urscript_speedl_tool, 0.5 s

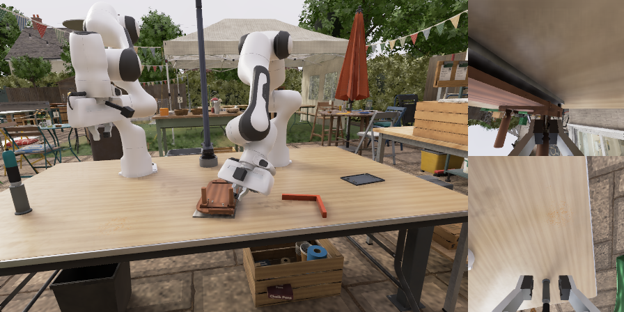R -401 110 731, 0 100 0, -14 0 -99, 30. L 0 332 760, -44 76 -48, 81 10 -58, 6. Camera 380, -1 25 97, 100 3 0

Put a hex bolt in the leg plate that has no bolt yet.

speedl(in_tool([0.000, 0.000, 0.000, 0.00, 0.00, 0.00]), a=5) # right
rq_move(158) # right
speedl(in_tool([0.002, 0.000, 0.004, 0.00, 0.00, 0.00]), a=5) # left
rq_move(255) # left
